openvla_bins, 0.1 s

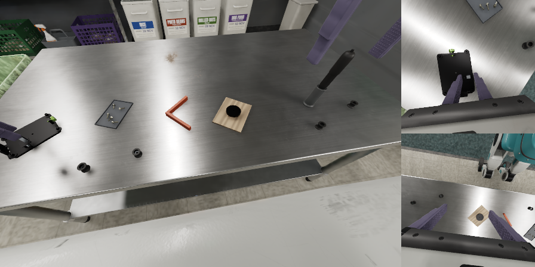R 284 -156 285, 0 56 83, -99 14 -10, 128. L -624 -2 490, 13 42 90, 76 54 -37, 36. Camera 484, 0 -56 -83

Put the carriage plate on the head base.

128 128 128 128 128 128 255 128 132 134 128 128 128 72
